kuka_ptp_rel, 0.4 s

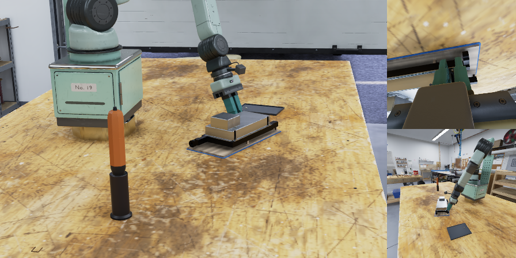R joints -52 60 -32 125 -25 -12 -89, 411 75 42, 36 -19 -91, 48 88 0, 14. Camera 637 -1728 570, -19 94 -30, 98 19 -2

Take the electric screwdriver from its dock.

PTP_REL {A1 -0.59, A2 -3.38, A3 -0.34, A4 1.64, A5 -0.76, A6 1.80, A7 -0.13}
